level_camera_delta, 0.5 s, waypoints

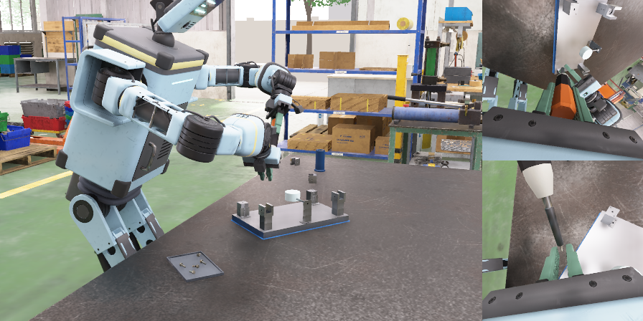R 80 435 1668, 17 79 59, 96 0 -28, 15. L 112 314 1779, -18 77 -62, 34 -54 -77, 30. Base. Camera 558, 0 22 97, 100 0 0

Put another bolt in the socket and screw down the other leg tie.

R487487471499508507500 L501494503500500500470 B501500500
